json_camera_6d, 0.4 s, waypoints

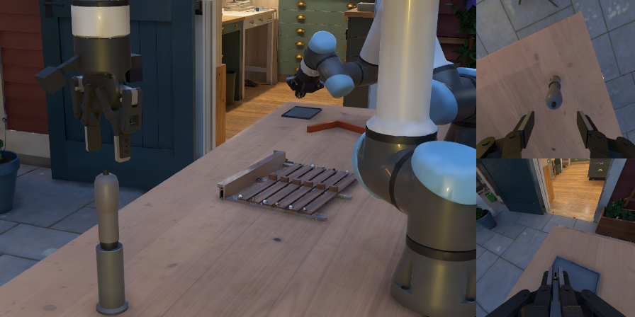R 208 -222 2232, -15 43 89, 99 11 11, 6. L -183 -23 939, -1 96 29, -71 -21 67, 63. Camera 513, 1 -96 -29
{"right": {"position": [0.208, -0.222, 2.232], "rotation": [0.051, -0.894, 0.444, 0.987, 0.114, 0.115], "gripper": 0.006}, "left": {"position": [-0.183, -0.023, 0.939], "rotation": [-0.701, 0.202, -0.684, -0.713, -0.210, 0.669], "gripper": 0.063}}

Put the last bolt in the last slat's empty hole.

{"right": {"position": [0.198, -0.185, 2.074], "rotation": [0.157, -0.712, 0.684, 0.985, 0.162, -0.057], "gripper": 0.000}, "left": {"position": [-0.183, -0.023, 0.939], "rotation": [-0.701, 0.202, -0.684, -0.713, -0.210, 0.669], "gripper": 0.063}}
